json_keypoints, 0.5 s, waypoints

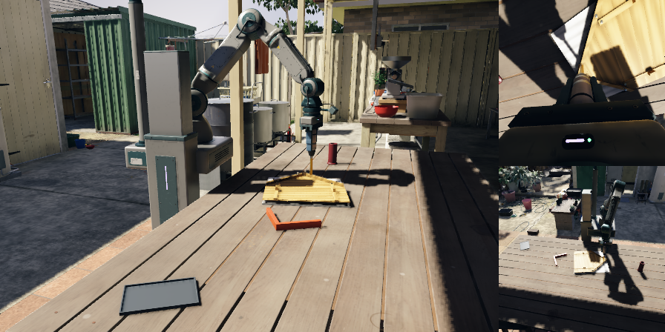R 57 -484 141, 0 -1 -100, -97 25 0, 32. Base. Camera -1405 -669 451, 93 28 -25, 28 -96 -1
{"arm": {"points": [57.3, -481.9, 261.5, 82.4, -490.3, 141.6, 32.0, -477.0, 141.4]}, "base": [0.0, 0.0, 0.000]}

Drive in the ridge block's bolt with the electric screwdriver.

{"arm": {"points": [58.6, -482.8, 263.4, 78.0, -488.7, 143.3, 37.3, -477.9, 143.6]}}
